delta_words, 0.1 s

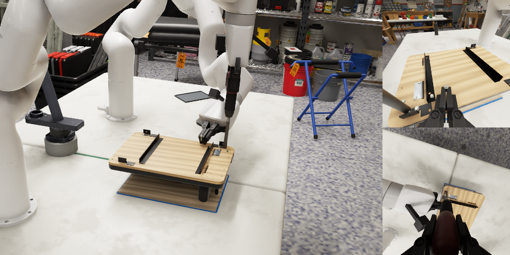R 128 312 1029, -2 100 -1, 1 -1 -100, 34. L 68 491 1058, -46 41 -79, -86 0 51, 2. Camera 610, 2 40 91, 100 -5 0

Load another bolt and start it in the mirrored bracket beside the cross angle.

R down 1 near 5 tipaway 2 cw 1 close 34 L left 1 down 4 near 1 tipaway 0 close 2
